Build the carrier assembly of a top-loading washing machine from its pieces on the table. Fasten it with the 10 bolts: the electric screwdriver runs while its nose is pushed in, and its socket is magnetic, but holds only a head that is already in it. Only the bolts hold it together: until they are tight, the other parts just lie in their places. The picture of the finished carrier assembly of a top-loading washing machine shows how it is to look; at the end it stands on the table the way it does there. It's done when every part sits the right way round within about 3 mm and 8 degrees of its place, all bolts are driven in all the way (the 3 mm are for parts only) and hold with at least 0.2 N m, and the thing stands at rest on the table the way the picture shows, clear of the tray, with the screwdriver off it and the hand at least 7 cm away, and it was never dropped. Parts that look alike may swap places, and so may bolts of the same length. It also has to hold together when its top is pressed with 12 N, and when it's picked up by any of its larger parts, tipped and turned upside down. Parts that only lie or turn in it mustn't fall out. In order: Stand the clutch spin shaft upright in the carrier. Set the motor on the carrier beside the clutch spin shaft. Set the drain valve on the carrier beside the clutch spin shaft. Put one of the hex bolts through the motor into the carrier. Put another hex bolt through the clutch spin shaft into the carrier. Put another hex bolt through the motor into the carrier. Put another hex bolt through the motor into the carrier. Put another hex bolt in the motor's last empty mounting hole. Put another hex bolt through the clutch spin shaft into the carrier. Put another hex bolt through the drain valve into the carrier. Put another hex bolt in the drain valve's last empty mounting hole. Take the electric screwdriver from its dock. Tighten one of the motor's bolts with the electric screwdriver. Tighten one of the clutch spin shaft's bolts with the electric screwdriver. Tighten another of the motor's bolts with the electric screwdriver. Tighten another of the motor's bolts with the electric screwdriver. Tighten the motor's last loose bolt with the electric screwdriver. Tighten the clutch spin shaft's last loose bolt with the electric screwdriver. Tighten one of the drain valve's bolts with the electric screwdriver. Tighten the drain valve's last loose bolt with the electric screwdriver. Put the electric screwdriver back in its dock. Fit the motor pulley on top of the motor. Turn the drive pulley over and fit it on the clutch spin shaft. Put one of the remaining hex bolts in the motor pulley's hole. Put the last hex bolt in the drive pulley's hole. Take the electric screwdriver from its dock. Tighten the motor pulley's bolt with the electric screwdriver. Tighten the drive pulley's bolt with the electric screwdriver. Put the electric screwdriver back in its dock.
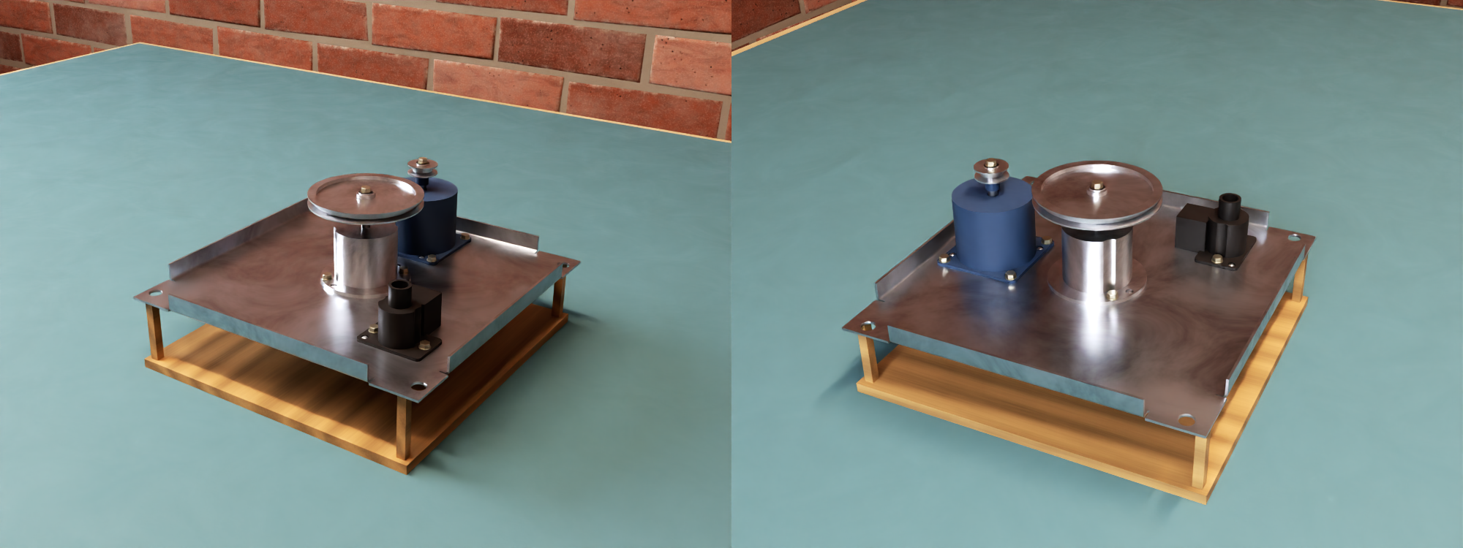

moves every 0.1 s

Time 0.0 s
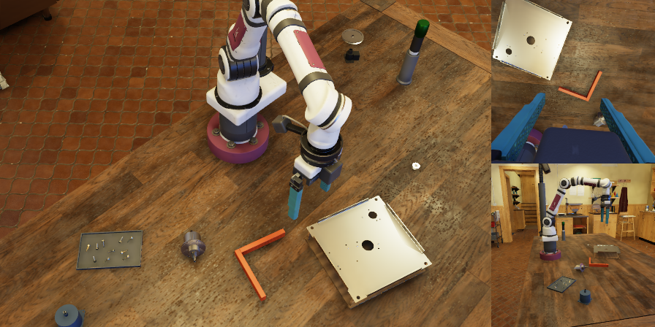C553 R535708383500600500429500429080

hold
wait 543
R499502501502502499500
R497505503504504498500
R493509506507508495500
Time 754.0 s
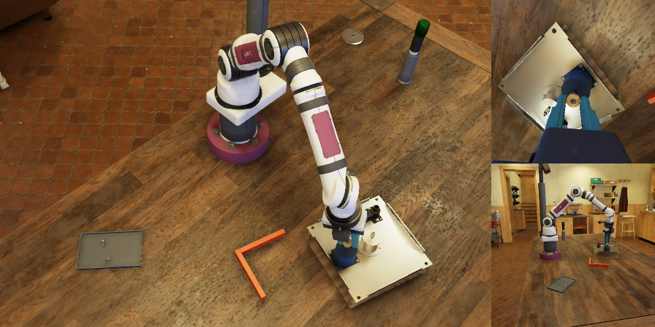C553 R562753387524596513407519532019

R500503500
R500502500
R500502500
R501502500
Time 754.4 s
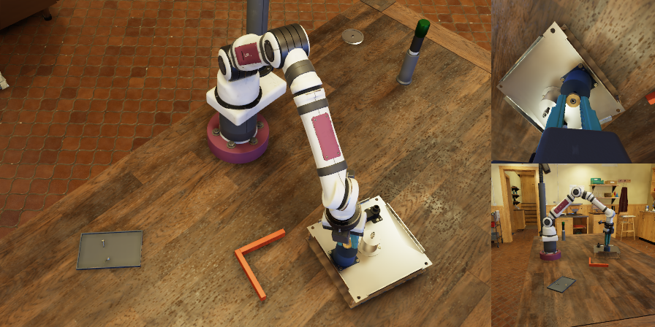C553 R562754387524596514407519532019

R502502501
R503502501
hold
R502502501499500503500
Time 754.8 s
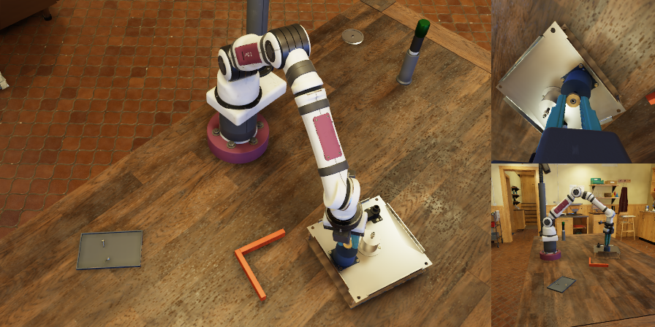C553 R562754387523596513407518532019

R502502501498500505500
R502502501497500507500
R502501501497500507500
R502501501496499507500
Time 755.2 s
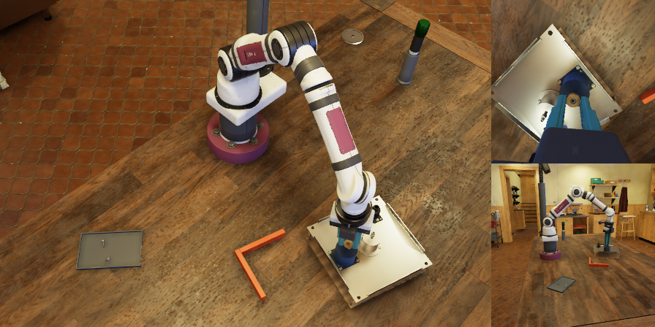C553 R562755387512599508406509532019

R502501501496499507500
R502501501496500507500
R502501501497500506500
R501501500498500504500
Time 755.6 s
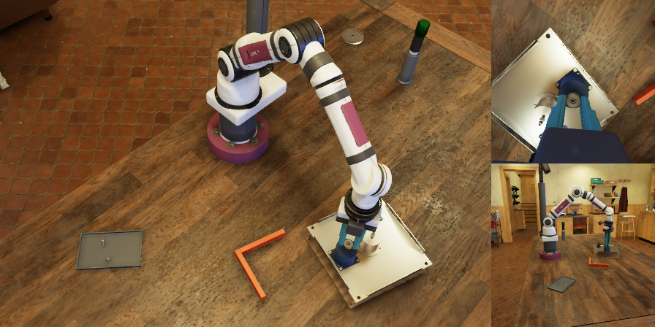C553 R562755387501600503405500531019

R501502500
R500503500
R500504500
hold
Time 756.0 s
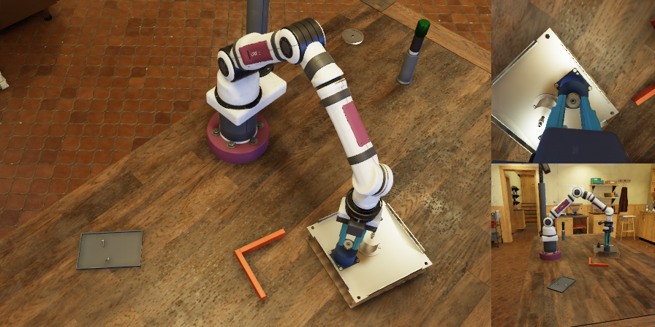C553 R562755387501600502405500531019

hold
hold
hold
hold
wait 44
